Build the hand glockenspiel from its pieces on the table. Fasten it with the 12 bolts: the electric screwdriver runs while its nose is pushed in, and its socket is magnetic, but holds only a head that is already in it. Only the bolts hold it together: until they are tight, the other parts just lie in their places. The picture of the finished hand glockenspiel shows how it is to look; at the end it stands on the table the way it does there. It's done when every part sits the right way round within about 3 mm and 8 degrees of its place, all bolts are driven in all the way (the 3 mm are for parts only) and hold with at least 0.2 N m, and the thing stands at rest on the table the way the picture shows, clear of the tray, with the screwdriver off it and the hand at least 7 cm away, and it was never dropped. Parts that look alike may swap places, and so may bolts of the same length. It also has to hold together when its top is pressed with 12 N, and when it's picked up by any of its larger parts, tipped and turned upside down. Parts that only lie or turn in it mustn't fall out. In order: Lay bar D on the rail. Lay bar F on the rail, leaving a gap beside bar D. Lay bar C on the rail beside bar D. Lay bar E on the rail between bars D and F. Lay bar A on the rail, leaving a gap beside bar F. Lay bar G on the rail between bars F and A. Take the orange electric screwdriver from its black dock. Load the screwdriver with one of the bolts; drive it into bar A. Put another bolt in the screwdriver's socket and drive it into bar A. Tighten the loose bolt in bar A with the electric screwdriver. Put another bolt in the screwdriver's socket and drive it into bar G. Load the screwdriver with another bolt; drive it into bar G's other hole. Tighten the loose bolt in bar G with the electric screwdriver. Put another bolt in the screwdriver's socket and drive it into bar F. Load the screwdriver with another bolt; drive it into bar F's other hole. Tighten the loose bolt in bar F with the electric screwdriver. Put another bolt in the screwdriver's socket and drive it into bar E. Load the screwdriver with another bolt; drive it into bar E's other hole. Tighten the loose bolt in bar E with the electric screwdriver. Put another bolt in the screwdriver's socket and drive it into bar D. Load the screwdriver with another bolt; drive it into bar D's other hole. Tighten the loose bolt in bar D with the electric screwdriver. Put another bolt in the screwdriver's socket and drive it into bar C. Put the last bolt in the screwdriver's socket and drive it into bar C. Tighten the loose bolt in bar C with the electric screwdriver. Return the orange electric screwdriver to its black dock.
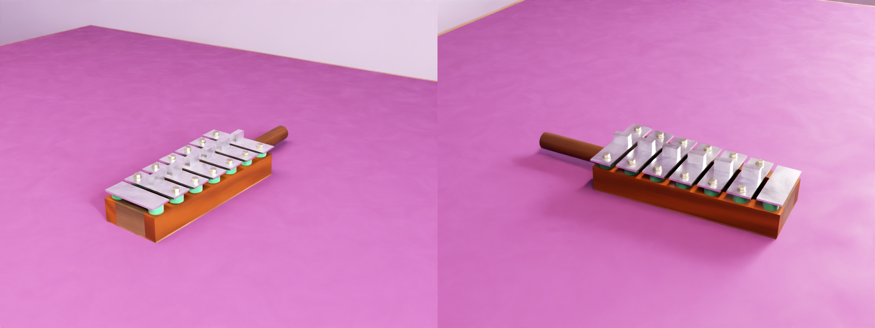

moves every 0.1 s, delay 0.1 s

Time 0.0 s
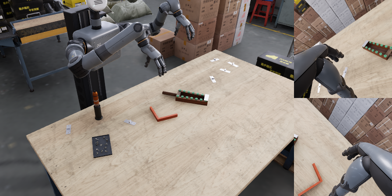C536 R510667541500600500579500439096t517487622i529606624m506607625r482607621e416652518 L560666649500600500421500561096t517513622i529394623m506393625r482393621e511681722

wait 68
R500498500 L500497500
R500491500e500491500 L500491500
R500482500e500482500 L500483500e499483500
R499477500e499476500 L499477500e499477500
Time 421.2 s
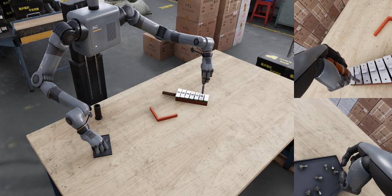C536 R439744463511599497580489441003t517533608i525560609m506544575r487540567e353686541 L589710583500600503494497600021t517471623i525434624m506433623r486457556e524667664

Li500512497m499516493
Li500512496
Li500512496
Li500512496
Li500512496
Li500512496e496508495
Li500512496
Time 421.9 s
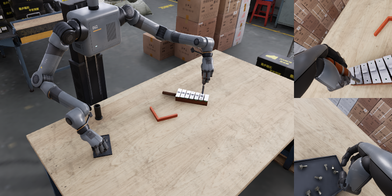C536 R439744463511599497580489441003t517533608i525560609m506544575r487540567e353686541 L590710583500600503494497600021t517471623i525434624m506433623r486457556e524668663

Li500512497m499516493
Li500512497m499516493
Li500512496
Li500512496
Li500512496
Li500512496
Li500512496
Li500512496
Li500512497m499516493
Li500512497m499516493
Li500512497m499516493
Li500512496
Li500512496
Li500512496
Li500512496
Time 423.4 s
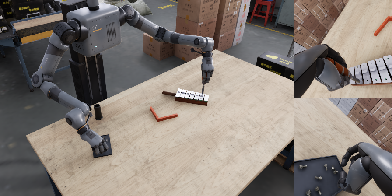C536 R439744463511599497580489441003t517533608i525560609m506544575r487540567e353686541 L590710583500600503494497600021t517471623i525434624m506433623r486457556e523669663

Li500512496
Li500512496
Li500512497m499516493
Li500512497m499516493
Li500512497m499516493
Li500512496
Li500512496
Li500512496
Li500512496
Li500512496
L500501500i500512496
L500502500i500512497m499516493
L499504500i500512497m499516493
L500505500i500512497m499516493
L500505500i500512496m499516493
L500505500i500512496m499516493
L500505501i500512496m499516493
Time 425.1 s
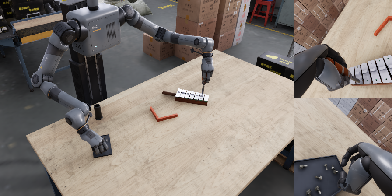C536 R439744463511599497580489441003t517533608i525560609m506544575r487540567e353686541 L589710583501600503494497600021t517471623i525435624m506433623r486457556e523669662

L501505501i500512496m499516493
Li500512496m499516493
L500505501i500512496m499516493
L499505501i500512497m499516493
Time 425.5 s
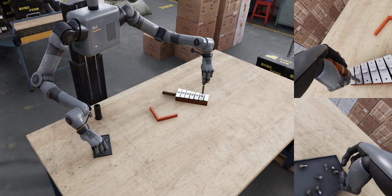C536 R439744463511599497580489441003t517533608i525560609m506544575r487540567e353686541 L590711583501600503494498600021t517471623i525435624m506433623r486457556e523669662

L499505501t503470488i500512497m499516493
Li500512497m499516493
L500505500i500512496m499516493
Li500512496m499516493
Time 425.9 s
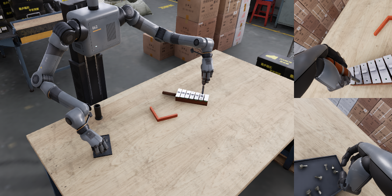C536 R439744463511599497580489441003t517533608i525560609m506544575r487540567e353686541 L589711583501600503494498600021t517471623i525434624m506433623r486457556e523669662

L500505500i500512496m499516493
L500505501i500512496m499516493
Li500512496m499516493
L500505501i500512496m499516493
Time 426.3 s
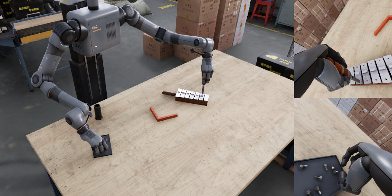C536 R439744463511599497580489441003t517533608i525560609m506544575r487540567e353686541 L589711583501600503494497600021t517471623i525435624m506433623r486457556e523669662

L500504501i500512497m499516493
L500502501i500512497m499516493
L500501501i500512497m499516493
L500499501i500512496m499516493
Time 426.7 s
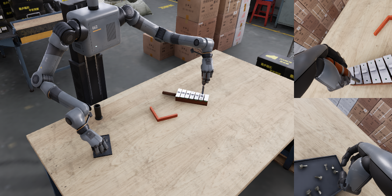C536 R439744463511599497580489441003t517533608i525560609m506544575r487540567e353686541 L589711583501600503494497600021t517471623i525434624m506433623r486457556e523669663

L500499501i500512496m499516493
Li500512496m499516493
Li500512496m499516493
Li500512496m499516493
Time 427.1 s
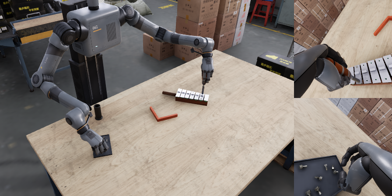C536 R439744463511599497580489441003t517533608i525560609m506544575r487540567e353686541 L589711583500600503494497600021t517471623i525434624m506433623r486457556e523669663

Li500512496m499516493
Li500512496m499516493
Li500512496m499516493
Li500512497m499516493
Li500512497m499516493
Li500512496m499516493
Li500512496m499516493
Li500512496m499516493
Li500512496m499516493
Li500512496m499516493
Lt504470488i500512496m499516493
Li500512496m499516493
Li500512497m499516493
Li500512497m499516493
Li500512496m499516493
Li500512496m499516493
Li500512496m499516493
Li500512496m499516493
Li500512496m499516493
Li500512496m499516493
Li500512496m499516493
Li500512497m499516493
Li500512497m499516493
Li500512496m499516493
Li500512496m499516493
Li500512496m499516493
Li500512496m499516493
Li500512496m499516493
Li500512496m499516493
Li500512496m499516493
Li500512497m499516493
Li500512497m499516493
L500502500i500512496m499516493
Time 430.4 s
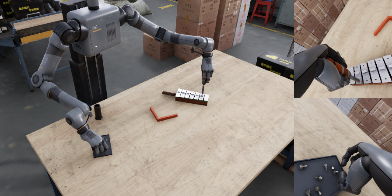C536 R439744463511599497580489441003t517533608i525560609m506544575r487540567e353686541 L589711583500600503494497600021t517471623i525434624m506433623r486457556e523669663

L499505500i500512496m499516493
L498508500i500512496m499516493
L498508499t505470488i500512496m499516493
L499508500i500512496m499516493
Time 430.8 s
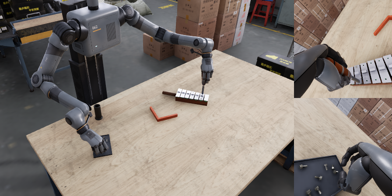C536 R439744463511599497580489441003t517533608i525560609m506544575r487540567e353686541 L589712583501600502494498600021t517471623i525435624m506433623r486457556e523669663

Li500512496m499516493
Li500512496m499516493
L499507500t503470488i500512496m499516493
Li500512496m499516493
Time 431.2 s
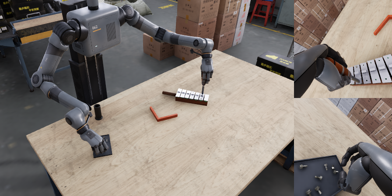C536 R439744463511599497580489441003t517533608i525560609m506544575r487540567e353686541 L589712583501600503494497600021t518471623i525434624m506434623r486457556e523670663

L499507501i500512497m499516494
L499508501i500512497m499516494
Li500512497m499516494
Li500512496m499516493
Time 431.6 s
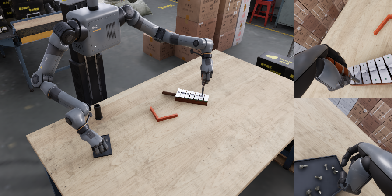C536 R439744463511599497580489441003t517533608i525560609m506544575r487540567e353686541 L589712583501600503494498600021t518471623i525434624m506433623r486457556e523670663

Li500512496m499516493
Li500512496m499516493
L499508500i500512496
Lt497471489i500513497m499515494
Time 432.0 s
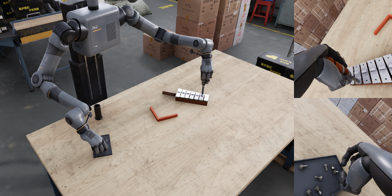C536 R439744463511599497580489441003t517533608i525560609m506544575r487540567e353686541 L589712583501600503493497600019t526470623i525434624m506436622r486457556e523670662

Lt492472489i500514496m499513495
L498508501t491472489i500513497
L500508501t497471489i500512497m499516494
L501508501t501471489i501511497
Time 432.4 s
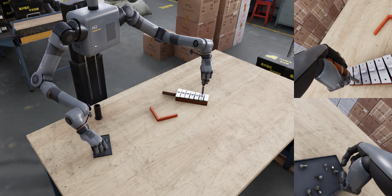C536 R439744463511599497580489441003t517533608i525560609m506544575r487540567e353686541 L589712582501600503494497600020t516471623i525436624m506433623r486457556e523670662

L503508502i501510497m499517493
Lt503470488i501509497m499517493
Li501510497m499517493
Li501509497m499517493
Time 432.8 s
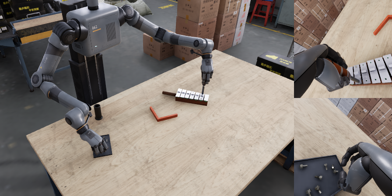C536 R439744463511599497580489441003t517533608i525560609m506544575r487540567e353686541 L589712583501600502494498600020t516472623i525436624m506433623r486457556e523670662

Lt504470488i501509497m499517493
Li501509497m499517493
Li501510497m499517493e496505497
Li501510497m499517493
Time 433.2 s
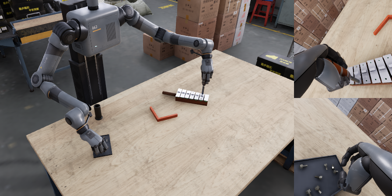C536 R439744463511599497580489441003t517533608i525560609m506544575r487540567e353686541 L589712583501600502494498600020t516471623i525436624m506433623r486457556e522670662

Li501510497m499517493
Li501510497m499517493
Li501510497m499517493
L501508501i501510497m499517493
